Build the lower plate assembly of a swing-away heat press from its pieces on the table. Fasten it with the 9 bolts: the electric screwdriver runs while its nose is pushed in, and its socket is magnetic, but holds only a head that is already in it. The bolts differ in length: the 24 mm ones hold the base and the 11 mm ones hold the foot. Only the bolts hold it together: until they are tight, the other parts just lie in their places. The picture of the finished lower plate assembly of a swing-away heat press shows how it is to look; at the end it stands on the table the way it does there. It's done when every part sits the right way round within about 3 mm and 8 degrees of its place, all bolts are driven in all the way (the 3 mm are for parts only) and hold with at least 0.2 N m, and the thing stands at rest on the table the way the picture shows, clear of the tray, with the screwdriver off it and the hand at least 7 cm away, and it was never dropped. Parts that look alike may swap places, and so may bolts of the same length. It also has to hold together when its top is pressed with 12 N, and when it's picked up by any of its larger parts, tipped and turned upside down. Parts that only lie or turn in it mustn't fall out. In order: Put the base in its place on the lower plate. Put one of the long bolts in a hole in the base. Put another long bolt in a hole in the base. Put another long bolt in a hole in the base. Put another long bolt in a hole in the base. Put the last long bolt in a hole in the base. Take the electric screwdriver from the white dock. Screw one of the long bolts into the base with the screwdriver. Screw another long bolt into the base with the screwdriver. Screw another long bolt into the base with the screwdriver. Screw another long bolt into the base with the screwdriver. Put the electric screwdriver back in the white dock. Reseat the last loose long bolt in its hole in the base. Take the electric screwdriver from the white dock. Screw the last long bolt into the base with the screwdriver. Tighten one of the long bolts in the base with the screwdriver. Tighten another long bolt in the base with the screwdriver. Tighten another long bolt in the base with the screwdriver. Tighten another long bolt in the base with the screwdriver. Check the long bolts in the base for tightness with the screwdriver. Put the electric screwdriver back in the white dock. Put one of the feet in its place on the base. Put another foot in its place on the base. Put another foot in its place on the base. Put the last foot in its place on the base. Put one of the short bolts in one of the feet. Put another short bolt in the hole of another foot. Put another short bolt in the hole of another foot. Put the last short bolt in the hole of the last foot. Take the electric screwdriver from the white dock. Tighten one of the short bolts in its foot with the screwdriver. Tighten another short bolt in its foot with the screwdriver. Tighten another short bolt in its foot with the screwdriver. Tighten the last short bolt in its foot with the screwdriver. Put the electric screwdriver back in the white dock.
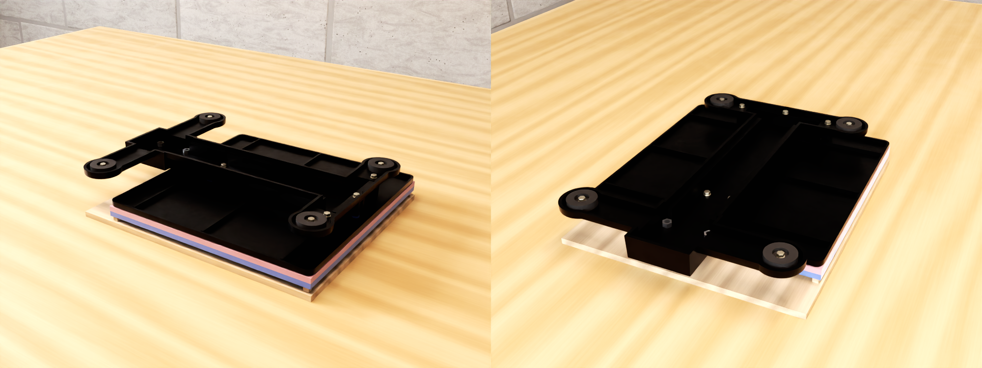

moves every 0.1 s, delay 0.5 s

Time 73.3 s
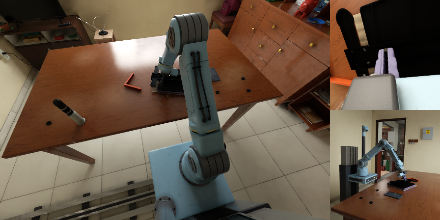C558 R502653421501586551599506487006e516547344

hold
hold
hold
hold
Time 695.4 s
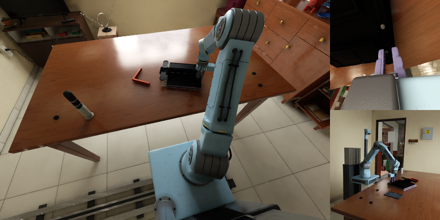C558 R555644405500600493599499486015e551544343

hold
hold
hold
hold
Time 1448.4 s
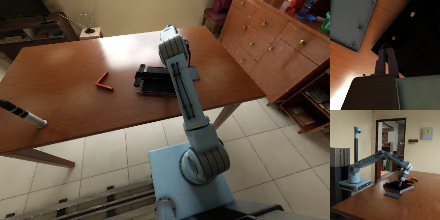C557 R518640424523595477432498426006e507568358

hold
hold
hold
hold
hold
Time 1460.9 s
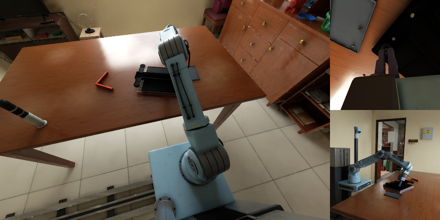C558 R519640423523594476432498426006e507569358

hold
R499502500500499500500
R499502500500495500500
R499502500500492501500
R498502499500490501500
R498502499500493500500
R498502499500501500500
R500502499500508500500
R501501500500514500500
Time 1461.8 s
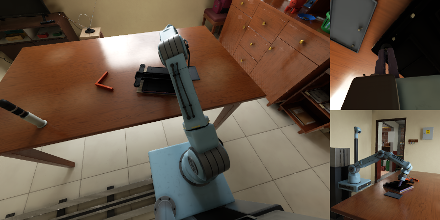C557 R518640423525594477436498423006e507568357

R501501500500516500500
R501501500500514500500
R501500500500508500500
R500501501500499500500
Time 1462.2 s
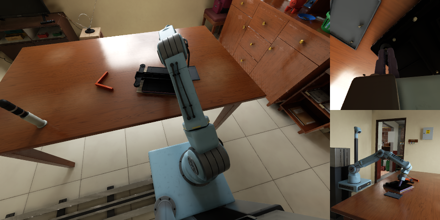C558 R518640423525594479439499421006e507567357

R499501501500492500500
R498500500500486500500
R498499500500484500500
R499500500500486500500
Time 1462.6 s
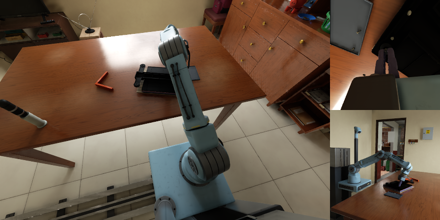C558 R518640423521594474424499435006e508570358

R500500499
R500500499500502500500
R501500500500508500500
R501500501500508500500
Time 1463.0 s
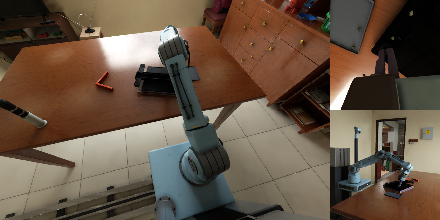C558 R518640423525594478436498423006e506568357

R500500500500506500500
R500500500500503500500
hold
hold
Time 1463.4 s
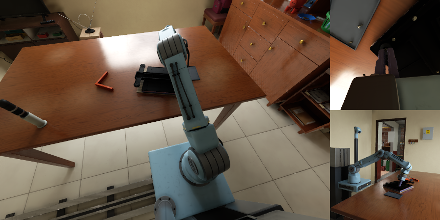C558 R518640423525594479438499421006e506568357

hold
hold
hold
hold
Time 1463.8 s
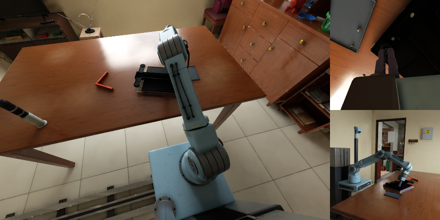C558 R518640423524594477433499426006e507568357

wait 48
R500500499
R500500498
R500500498
hold
hold
hold
hold
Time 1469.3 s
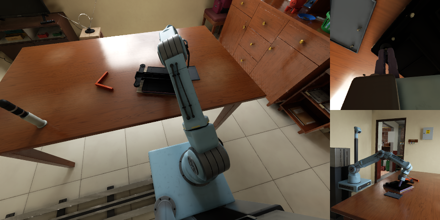C558 R518640423524594477433499426006e507568357

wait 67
R500500500500501500515
hold
hold
R500500500500500500486
hold
hold
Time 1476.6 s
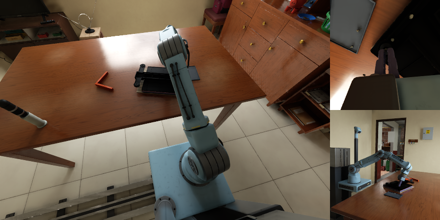C558 R518640423524594477433499426006e506568357

hold
hold
R500500500500500500505
hold
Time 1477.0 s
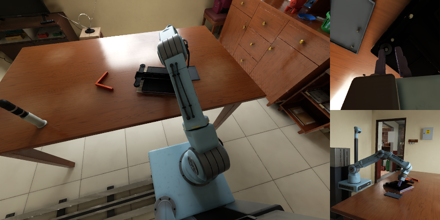C558 R518640423523594476432499427016e507568357

hold
hold
hold
hold
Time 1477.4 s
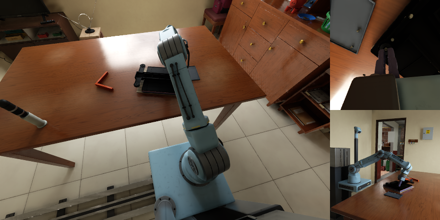C558 R518640423523594476432499427008e507568357

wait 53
R500497500
R501492500
R506487501501497502500
R512485502503494504507
R524492504506489508500
R537503507509483512500
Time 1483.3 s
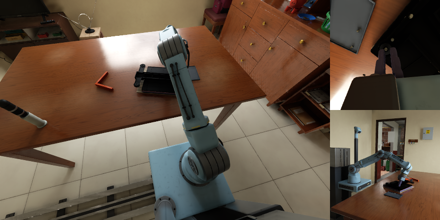C558 R518640423523594476432499427011e507568357

R543510507510481514500
R540511506510482515500
R529510504507486511500
R516511502503492506500
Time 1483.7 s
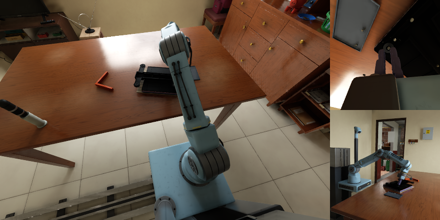C558 R522635423521596481437498422017e511561355

R503509501
R501504500
R501501500
hold
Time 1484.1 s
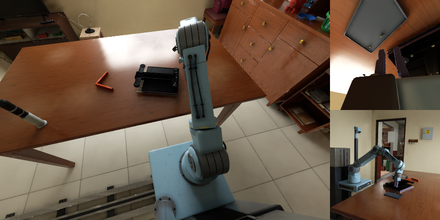C558 R539639426503600498460500408018e528555353

hold
hold
hold
hold
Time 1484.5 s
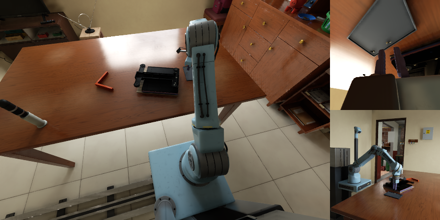C558 R541642426500600500464500407018e530555354

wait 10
R500503500
R500507500500499501500
R500513499500498501500
R500518499500497500500
R499520500500497500500
R499517500500498500500
R500511500
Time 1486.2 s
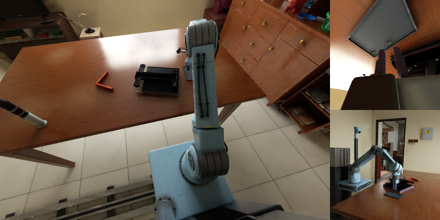C558 R542644426500600500465500406018e530556355

R500506500500499500500
R500502500
R500501500
hold
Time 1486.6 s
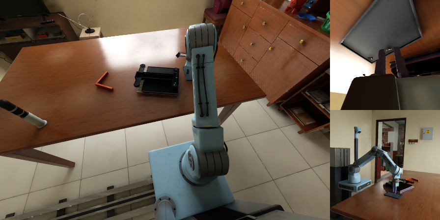C558 R541651426500600500468499405018e530559357

hold
hold
hold
hold
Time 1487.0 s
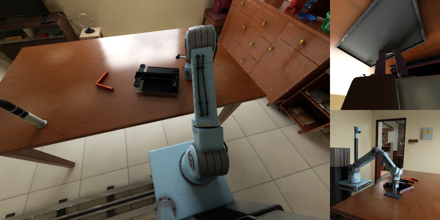C558 R541653426500600500469499405018e530560357

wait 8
R500502500
hold
hold
hold
hold
hold
hold
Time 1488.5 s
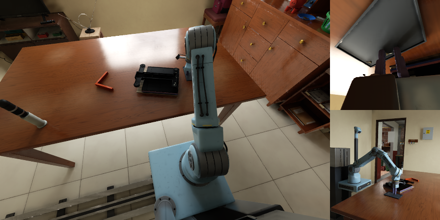C558 R541653426500600500469499405018e530560358

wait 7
R500500500500500500493
hold
hold
hold
hold
R500500500500500500497
hold
hold
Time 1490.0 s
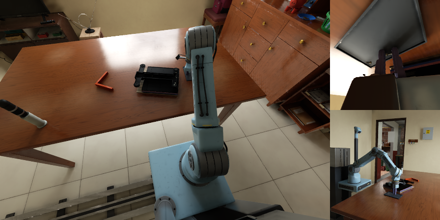C558 R541653426500600500469499405014e530560358

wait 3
R500496500500501500500
R500493499500504500500
R500494498500514500500
R501498497500523500500
R502500496500527500500e494500497
R503500496500529500500
R502500496500530500500
R501499496500530500500
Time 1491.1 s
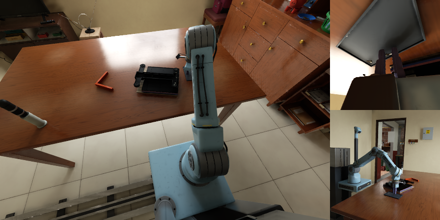C558 R541651426500600500464500407014e529559357

R502500496500529500500
R503500496500529500500
R502500496500530500500
R502500496500530500500
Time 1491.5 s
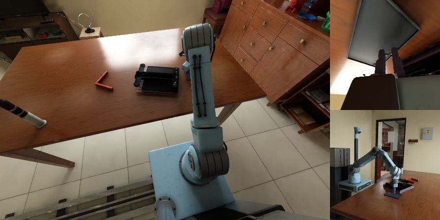C558 R542650424499600500425499433014e526558356

R502500496500529500500
R502500496500529500500
R502500497500528500500
R502501497500526499500e493502500
